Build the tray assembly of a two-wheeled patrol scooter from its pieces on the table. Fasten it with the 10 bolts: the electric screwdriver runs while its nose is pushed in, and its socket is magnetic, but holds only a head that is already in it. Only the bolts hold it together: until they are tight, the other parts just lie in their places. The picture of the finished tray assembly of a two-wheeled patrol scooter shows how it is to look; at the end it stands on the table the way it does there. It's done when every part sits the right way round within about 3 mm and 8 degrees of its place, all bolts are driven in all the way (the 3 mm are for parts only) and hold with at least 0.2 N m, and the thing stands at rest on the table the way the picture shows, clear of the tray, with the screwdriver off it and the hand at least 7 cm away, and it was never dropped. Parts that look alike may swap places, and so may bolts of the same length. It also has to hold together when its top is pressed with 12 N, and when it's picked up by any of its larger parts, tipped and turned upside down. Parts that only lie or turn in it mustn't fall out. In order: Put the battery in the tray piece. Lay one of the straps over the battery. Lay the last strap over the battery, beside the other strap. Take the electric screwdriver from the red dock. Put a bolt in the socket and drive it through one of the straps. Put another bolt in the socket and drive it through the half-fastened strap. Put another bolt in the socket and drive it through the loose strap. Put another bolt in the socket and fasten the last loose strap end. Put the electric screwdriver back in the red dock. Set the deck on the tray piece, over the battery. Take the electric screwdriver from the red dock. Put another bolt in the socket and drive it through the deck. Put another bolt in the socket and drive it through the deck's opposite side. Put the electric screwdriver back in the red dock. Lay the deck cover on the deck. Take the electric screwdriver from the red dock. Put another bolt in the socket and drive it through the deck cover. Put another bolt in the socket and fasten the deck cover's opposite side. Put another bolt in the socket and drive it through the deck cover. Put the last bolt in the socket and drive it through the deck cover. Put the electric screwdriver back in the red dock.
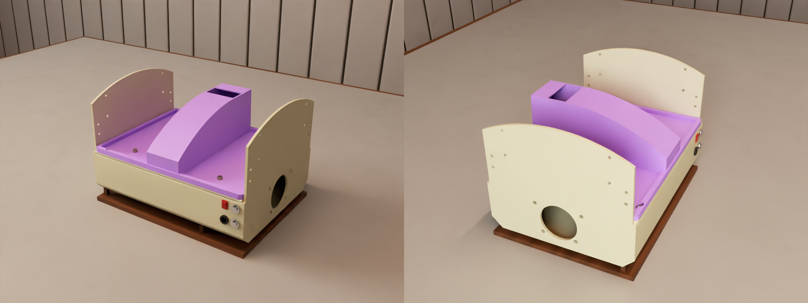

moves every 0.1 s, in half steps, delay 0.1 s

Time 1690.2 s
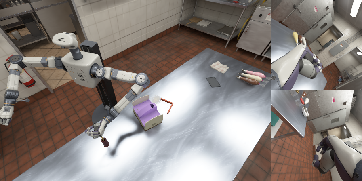C549 R243711368459580456541473413004t517533607i518560608m506543574r490540566l478539559e234656487 L407700339406498467467505594000t518468623i521460622m505466618r490461573l478463571e500669422

L498552499
L500554500
L501552503
L501542503
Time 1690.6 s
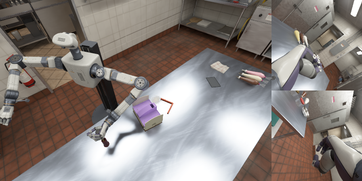C549 R243712368459580456541473413004t517533607i518560608m506543574r490540566l478539559e234656487 L406711339406498467467505594000t518468623i521460622m505466618r490461573l478463571e499674418

L501530503
L501518503
hold
hold
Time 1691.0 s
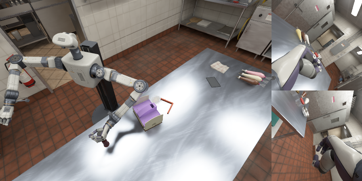C549 R243711368459580456541473413004t517533607i518560608m506543574r490540566l478539559e234656487 L407718339406498467467505594000t518468623i521460622m505466618r490461573l478463571e498677416

L500498500
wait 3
L500502500
L499508502
L497510501500500500500
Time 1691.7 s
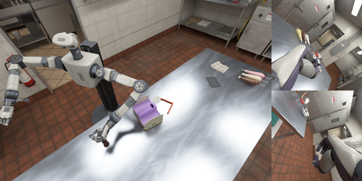C549 R243711368459580456541473413004t517533607i518560608m506543574r490540566l478539559e234656487 L407719339406498467467505594000t518468623i521460622m505466618r490461573l478463571e497677416

L497510501
L500508500
L502508501
L500508500
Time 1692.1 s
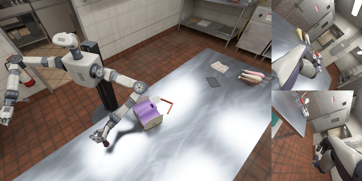C549 R243711368459580456541473413004t517533607i518560608m506543574r490540566l478539559e234656487 L407721339406497467467505594000t518468623i521460622m505466618r490461573l478463571e497679415

L500506500
L500498500
L500498500
hold
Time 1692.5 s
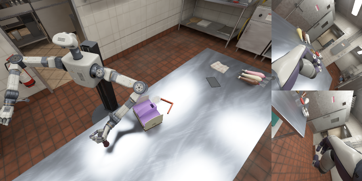C549 R243712368459580456541473413004t517533607i518560608m506543574r490540566l478539559e234656487 L407722339406498467467505594000t518468623i521460622m505466618r490461573l478463571e497679415

hold
hold
R500500500
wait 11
Li493517489
hold
hold
Lt504483495
hold
L500500500500500500500t504486496i495513492r500500496l501499491
Lt503489498i498505497m500496502l501499492
Lt501506503i503483506m502479509r500501506l501499495
